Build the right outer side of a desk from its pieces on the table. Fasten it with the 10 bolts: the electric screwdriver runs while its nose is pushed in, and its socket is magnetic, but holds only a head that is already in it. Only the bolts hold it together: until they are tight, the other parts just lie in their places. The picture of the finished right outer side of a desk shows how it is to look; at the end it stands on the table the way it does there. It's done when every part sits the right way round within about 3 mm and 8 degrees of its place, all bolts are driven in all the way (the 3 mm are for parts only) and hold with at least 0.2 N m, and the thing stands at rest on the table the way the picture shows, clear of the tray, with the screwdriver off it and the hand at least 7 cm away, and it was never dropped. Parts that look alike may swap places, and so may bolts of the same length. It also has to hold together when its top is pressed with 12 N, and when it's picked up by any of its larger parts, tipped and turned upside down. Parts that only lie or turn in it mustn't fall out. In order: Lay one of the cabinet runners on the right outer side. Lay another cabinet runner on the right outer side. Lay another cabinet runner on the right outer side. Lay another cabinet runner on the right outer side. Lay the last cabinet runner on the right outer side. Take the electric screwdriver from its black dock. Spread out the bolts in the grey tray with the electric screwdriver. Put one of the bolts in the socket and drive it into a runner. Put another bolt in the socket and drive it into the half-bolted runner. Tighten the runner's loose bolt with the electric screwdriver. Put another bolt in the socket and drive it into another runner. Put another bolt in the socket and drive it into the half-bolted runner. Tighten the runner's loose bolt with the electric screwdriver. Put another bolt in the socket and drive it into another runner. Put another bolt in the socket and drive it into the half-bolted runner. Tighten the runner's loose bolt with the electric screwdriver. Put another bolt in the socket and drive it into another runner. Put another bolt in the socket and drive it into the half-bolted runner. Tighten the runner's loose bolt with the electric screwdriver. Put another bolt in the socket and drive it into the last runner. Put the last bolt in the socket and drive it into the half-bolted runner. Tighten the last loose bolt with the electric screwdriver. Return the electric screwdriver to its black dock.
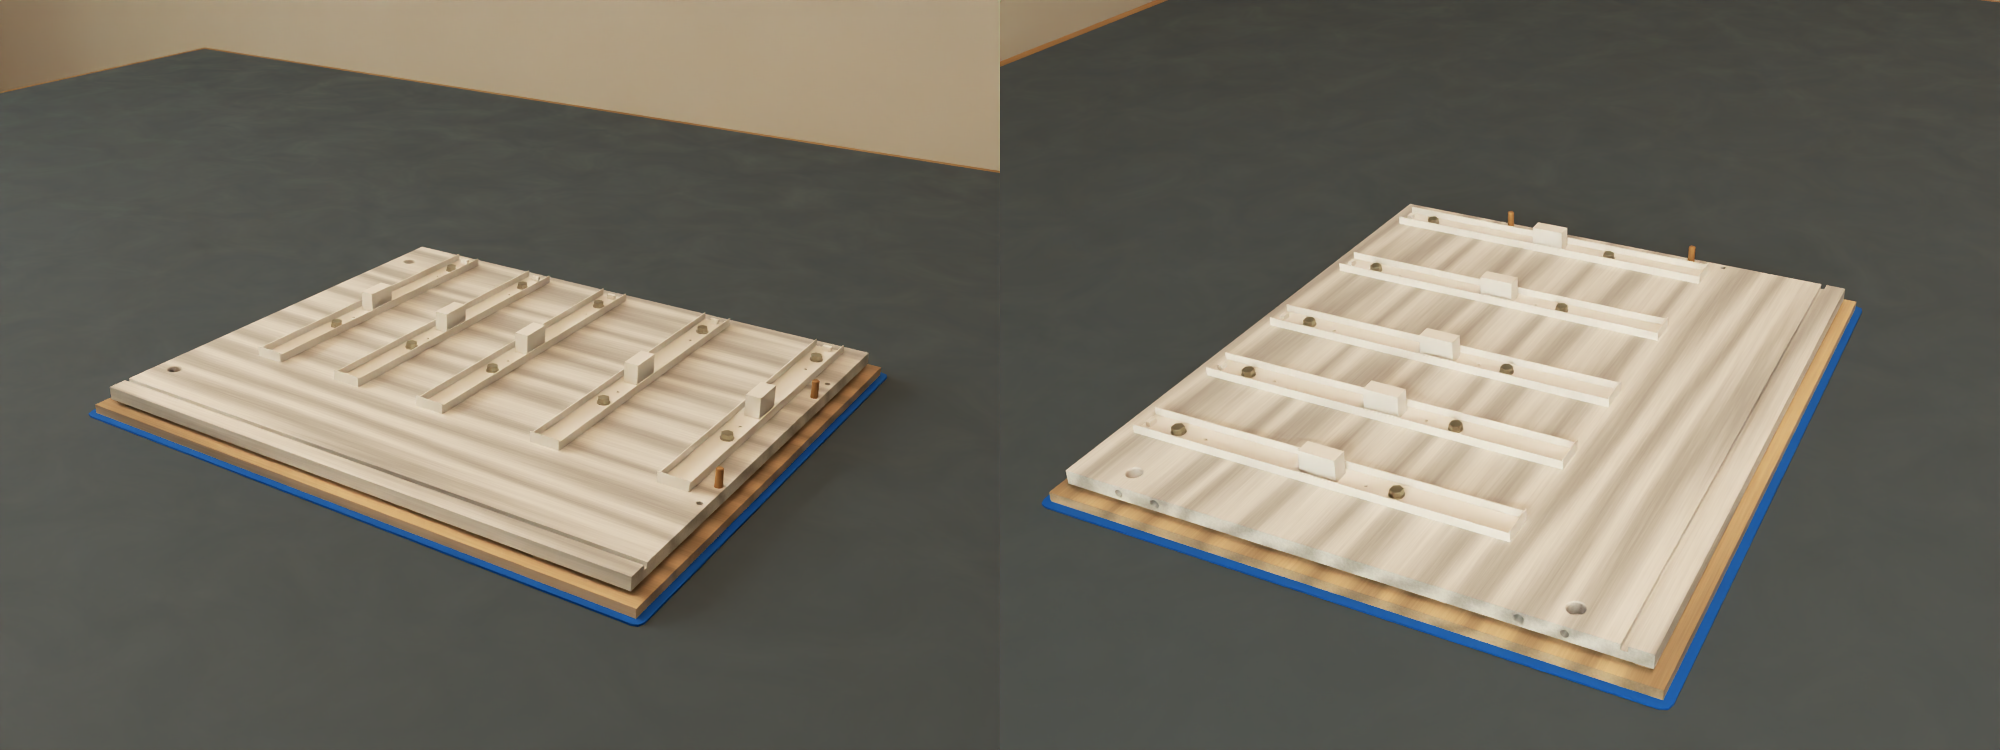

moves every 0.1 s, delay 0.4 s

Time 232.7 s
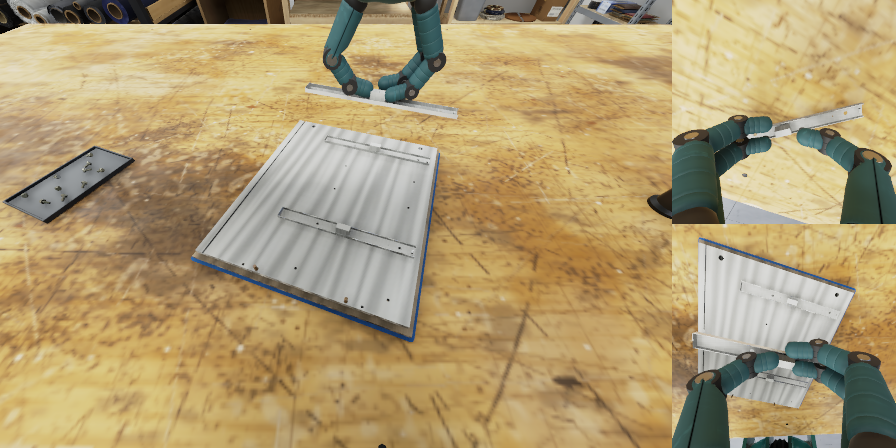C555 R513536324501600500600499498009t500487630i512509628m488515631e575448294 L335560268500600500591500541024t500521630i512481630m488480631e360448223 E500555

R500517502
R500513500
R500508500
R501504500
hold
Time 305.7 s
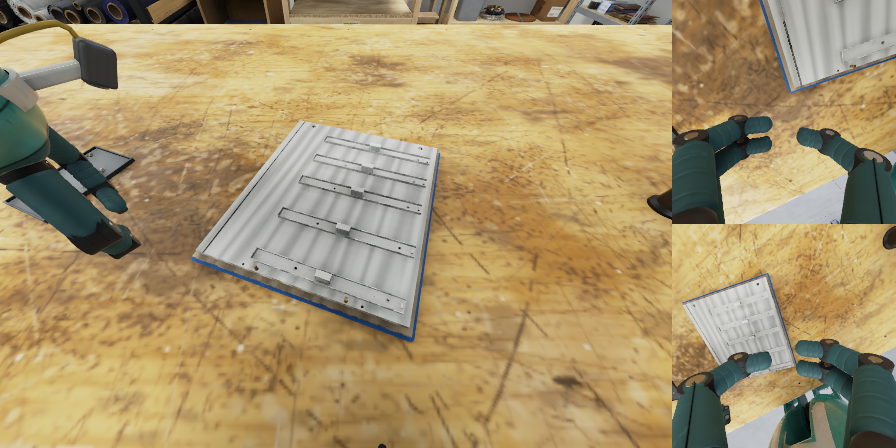C555 R543499309500600500581500441023t500479630i512519631m488520630e606430275 L448543282499600498575499434023t500521630i512481630m488481630e377474264 E500555

R544499495500522500500
R544499495499522500500
R543498498499522499500
R543498499500522499500
R542499499500522500500 L500500500
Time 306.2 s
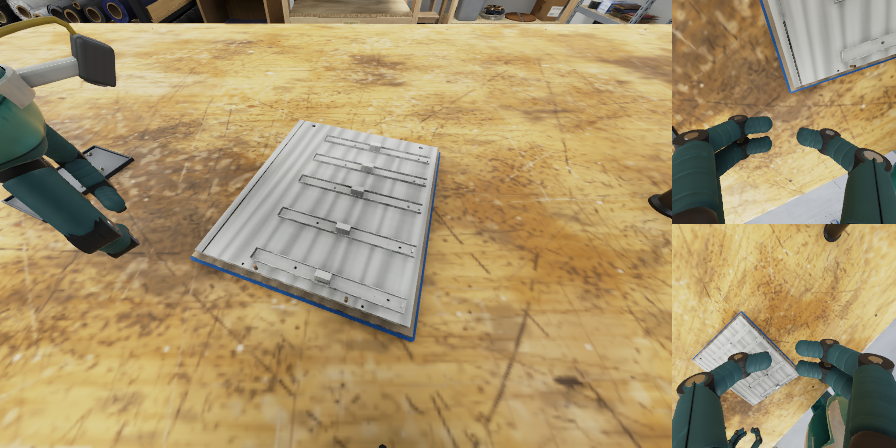C555 R566498307500600500550500414023t500479630i512519631m488520630e621429260 L448543282499600498575499434023t500521630i512481630m488481630e377474264 E500555

R543499498500523500500
R543499497500523499500
R543498498500522499500
R543499498500522500500
R543500497500522500500
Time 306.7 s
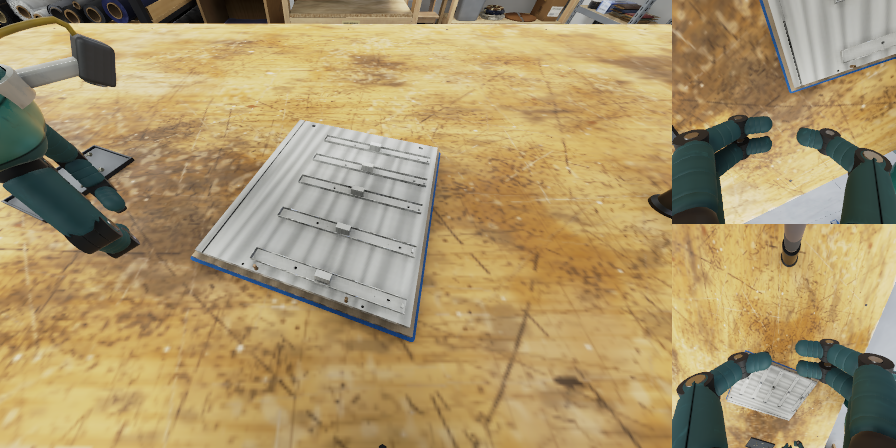C555 R589497305499600499511499401023t500479630i512519631m488520630e630431245 L448543282499600498575499434023t500521630i512481630m488481630e377474264 E500555

R543499496500522500500
R538499497500519499500
R532498499500516499500
R522499501500511500500
R511499501500506500500
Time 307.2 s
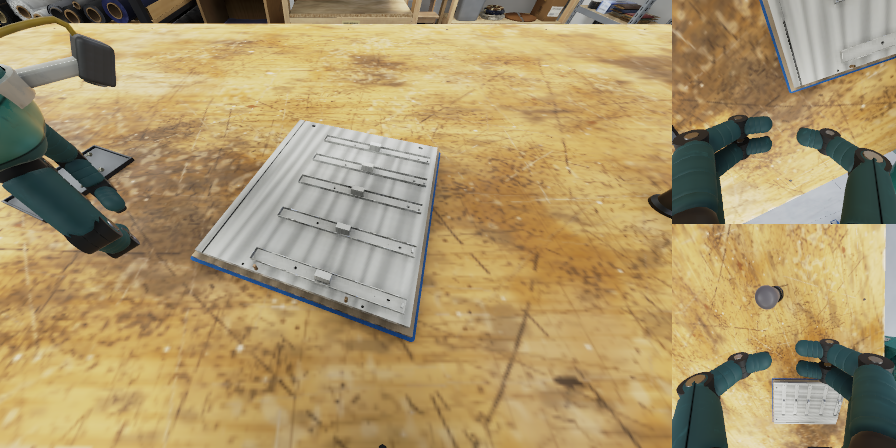C555 R613497304499600500470499405023t500479630i512519631m488520630e634432233 L448543282499600498575499434023t500521630i512481630m488481630e377474264 E500555

R504499501500503499500
hold
hold
hold
hold
